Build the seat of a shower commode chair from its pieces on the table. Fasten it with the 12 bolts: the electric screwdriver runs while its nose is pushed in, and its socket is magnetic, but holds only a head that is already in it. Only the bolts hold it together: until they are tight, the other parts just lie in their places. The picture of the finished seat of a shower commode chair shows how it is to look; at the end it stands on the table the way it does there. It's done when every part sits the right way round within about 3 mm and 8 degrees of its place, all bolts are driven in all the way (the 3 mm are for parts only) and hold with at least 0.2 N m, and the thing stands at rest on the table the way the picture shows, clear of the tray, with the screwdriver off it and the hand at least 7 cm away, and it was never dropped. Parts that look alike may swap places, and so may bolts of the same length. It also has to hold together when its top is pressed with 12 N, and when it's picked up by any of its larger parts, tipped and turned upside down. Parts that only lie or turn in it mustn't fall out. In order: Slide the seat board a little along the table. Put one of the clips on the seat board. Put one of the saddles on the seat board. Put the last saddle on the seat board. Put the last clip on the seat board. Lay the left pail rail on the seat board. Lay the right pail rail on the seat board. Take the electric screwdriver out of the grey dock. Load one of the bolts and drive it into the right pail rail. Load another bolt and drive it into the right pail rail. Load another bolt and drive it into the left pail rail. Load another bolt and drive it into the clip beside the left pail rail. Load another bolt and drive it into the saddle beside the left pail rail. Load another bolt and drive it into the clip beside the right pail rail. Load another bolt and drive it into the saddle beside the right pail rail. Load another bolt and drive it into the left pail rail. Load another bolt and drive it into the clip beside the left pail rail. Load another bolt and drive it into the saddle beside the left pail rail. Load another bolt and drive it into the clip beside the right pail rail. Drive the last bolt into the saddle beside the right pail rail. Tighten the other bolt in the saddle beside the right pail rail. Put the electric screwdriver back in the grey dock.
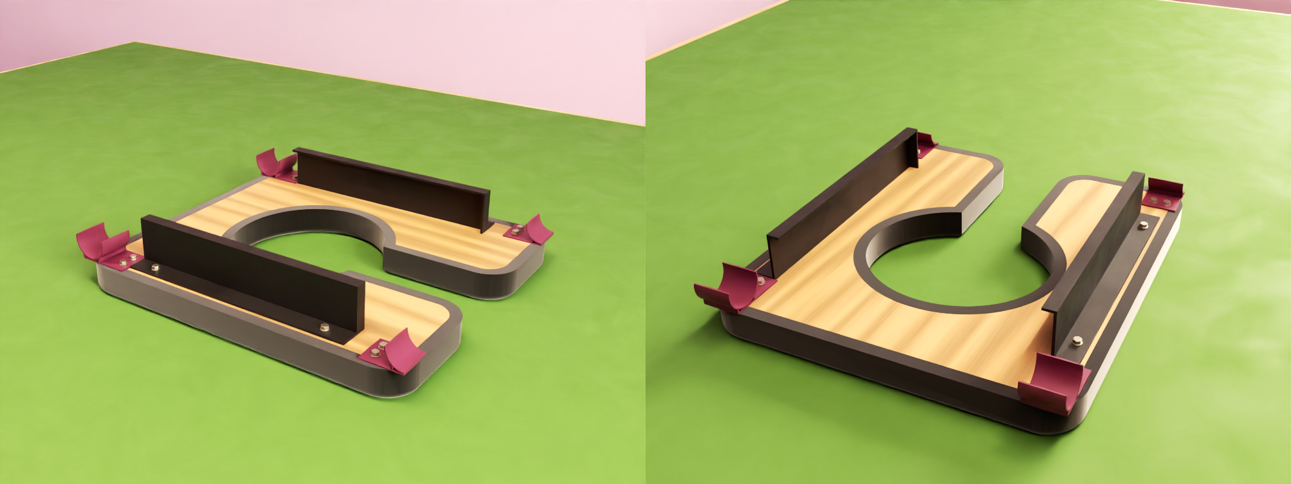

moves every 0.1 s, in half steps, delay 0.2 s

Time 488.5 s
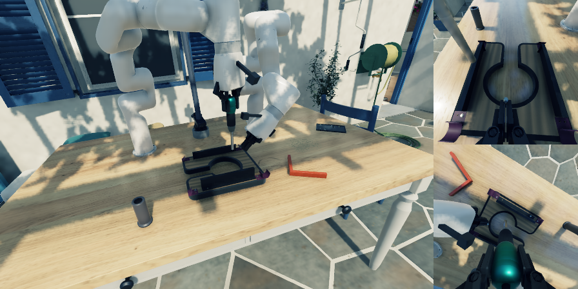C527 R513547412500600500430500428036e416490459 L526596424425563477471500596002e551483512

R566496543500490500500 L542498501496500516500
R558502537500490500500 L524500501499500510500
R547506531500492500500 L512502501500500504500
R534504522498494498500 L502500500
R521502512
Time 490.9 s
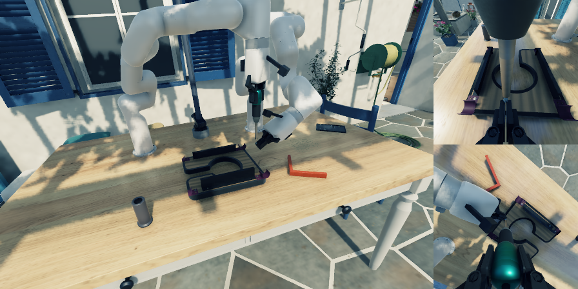C527 R530547423500600499437500422036e430499456 L534594424420554476471500596002e557485508

L500486500
L500490500
L500492500
L500494500
L500494500
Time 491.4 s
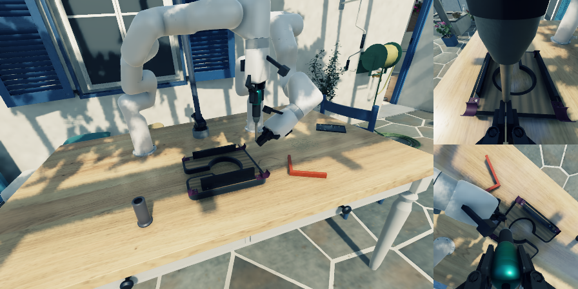C527 R530547423500600499437500422036e430499456 L534591424420554476471500596002e555484510

hold
hold
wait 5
L500498500500500502500
hold
hold
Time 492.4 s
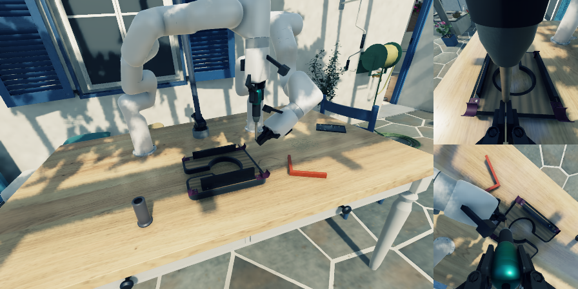C527 R530547423500600499437499422036e431499456 L534591424420554476471500596002e555484511

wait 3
R500502500500504500500
R500500500500526500500
R500500500500546500500
R500500500500554500500
R500500502500556500500
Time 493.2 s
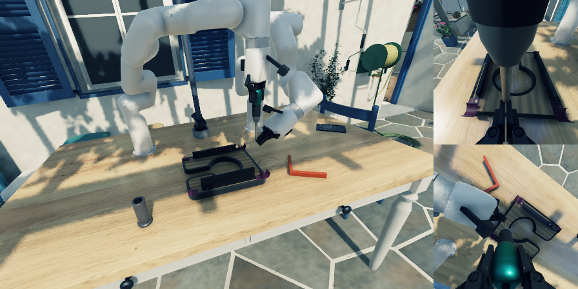C527 R530547423500600500424499435036e431499457 L534591424419554476471500596002e555484510

R500500500500556500500
R500500500500550500500
R500500500500530500500
hold
hold
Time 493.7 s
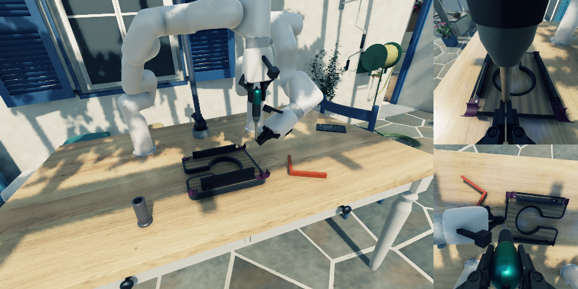C527 R530547423500600500404499473036e431498458 L534591424419554476471500596002e555484510

hold
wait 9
R500500500500506500500
R500500500500526500500
R500500500500544500500
R500498500500554500500
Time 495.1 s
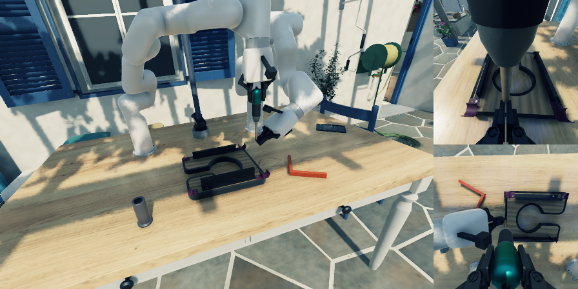C527 R530547423500600500403499477036e431498458 L534591424419554476471500596002e555484510

R500496500500556500500
R500496500500556500500
R500496500500550500500
R500496500500530500500
hold
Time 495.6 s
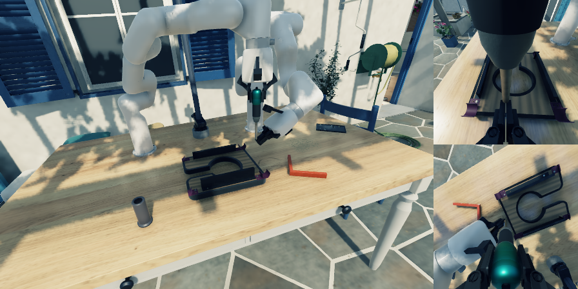C527 R530547423500600500404500527036e432498459 L534590424419554476471500596002e555484511

hold
hold
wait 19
L500502500500500498514
hold
hold
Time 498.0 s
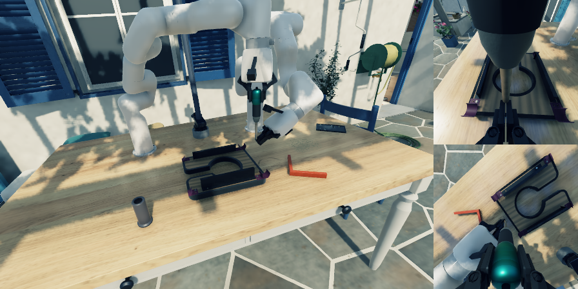C527 R530547423499600500406499535036e432498459 L534590424419554476471500596002e555484511

L502500500500500500504
L508496501
R498502504 L519490506500500498500
R495500508 L533488512502500496500
R490498521 L552492520507498493500
